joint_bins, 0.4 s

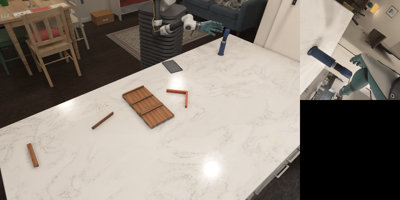R joints 8 12 123 42 -45 -112, 577 -207 168, 98 -18 -9, 18 98 -5, 94, tips 16 -8 124, 21 101 125, 4 101 125, -13 101 121, -28 101 104. Torso joints 276. Base. Camera 981 -1711 832, -42 62 -67, 83 55 -1

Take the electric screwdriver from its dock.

155 116 97 129 125 112 238 127 128 128 128 127 128 128 127 128 128 128 128 128 127 128 128 128 128 128
